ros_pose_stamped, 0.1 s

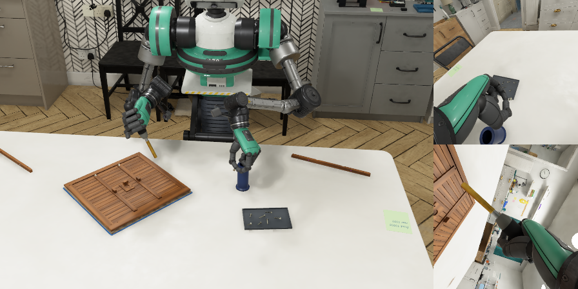R 534 -270 224, 45 -82 -35, 88 47 5, 0, tips 36 65 102, 20 37 70, 6 35 70, -9 29 67, -21 28 67. L 586 113 128, 19 -28 -94, -67 -74 8, 0, tips 18 -39 106, 19 -52 108, 7 -45 63, -10 -42 57, -22 -42 52. Base. Camera 1854 163 1027, -84 -8 -53, -9 100 0
right_pose: {position: {x: 0.5337, y: -0.2703, z: 0.2237}, orientation: {x: 0.436, y: 0.698, z: -0.277, w: 0.497}}
right_gripper: {position: 0.0000}
right_thumb: {thumb_x: 0.0357, thumb_y: 0.0652, thumb_z: 0.1018}
right_index: {index_x: 0.0200, index_y: 0.0369, index_z: 0.0697}
right_middle: {middle_x: 0.0060, middle_y: 0.0346, middle_z: 0.0704}
right_ring: {ring_x: -0.0087, ring_y: 0.0295, ring_z: 0.0675}
right_little: {little_x: -0.0212, little_y: 0.0282, little_z: 0.0667}
left_pose: {position: {x: 0.5862, y: 0.1133, z: 0.1278}, orientation: {x: 0.922, y: -0.347, z: 0.141, w: 0.098}}
left_gripper: {position: 0.0000}
left_thumb: {thumb_x: 0.0180, thumb_y: -0.0393, thumb_z: 0.1060}
left_index: {index_x: 0.0194, index_y: -0.0519, index_z: 0.1082}
left_middle: {middle_x: 0.0069, middle_y: -0.0450, middle_z: 0.0633}
left_ring: {ring_x: -0.0098, ring_y: -0.0422, ring_z: 0.0567}
left_little: {little_x: -0.0216, little_y: -0.0416, little_z: 0.0517}
base: {forward: 0.0000, left: 0.0000, turn_left: 0.000}

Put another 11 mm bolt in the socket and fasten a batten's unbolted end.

right_pose: {position: {x: 0.5619, y: -0.2385, z: 0.2227}, orientation: {x: 0.408, y: 0.739, z: -0.201, w: 0.496}}
right_thumb: {thumb_x: 0.0345, thumb_y: 0.0703, thumb_z: 0.0988}
right_index: {index_x: 0.0206, index_y: 0.0429, index_z: 0.0558}
right_middle: {middle_x: 0.0057, middle_y: 0.0427, middle_z: 0.0560}
right_ring: {ring_x: -0.0108, ring_y: 0.0395, ring_z: 0.0496}
right_little: {little_x: -0.0223, little_y: 0.0409, little_z: 0.0476}
left_pose: {position: {x: 0.5784, y: 0.0912, z: 0.1312}, orientation: {x: 0.914, y: -0.347, z: 0.172, w: 0.125}}
left_thumb: {thumb_x: 0.0189, thumb_y: -0.0442, thumb_z: 0.1031}
left_index: {index_x: 0.0196, index_y: -0.0494, index_z: 0.1060}
left_middle: {middle_x: 0.0069, middle_y: -0.0450, middle_z: 0.0632}
left_ring: {ring_x: -0.0098, ring_y: -0.0424, ring_z: 0.0564}
left_little: {little_x: -0.0211, little_y: -0.0409, little_z: 0.0520}
